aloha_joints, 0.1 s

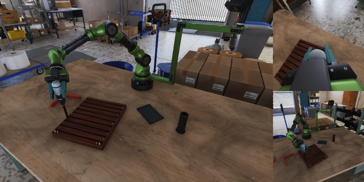R joints 29 41 -2 73 40 76 -124, 575 -130 199, 57 58 -59, 71 -71 0, 41. Camera 871 459 586, -72 -42 -54, -51 86 1
[0.498, 0.721, -0.028, 1.280, 0.696, 1.332, -2.166, 0.44]

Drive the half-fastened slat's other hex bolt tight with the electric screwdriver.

[0.501, 0.725, -0.024, 1.286, 0.706, 1.327, -2.174, 0.34]
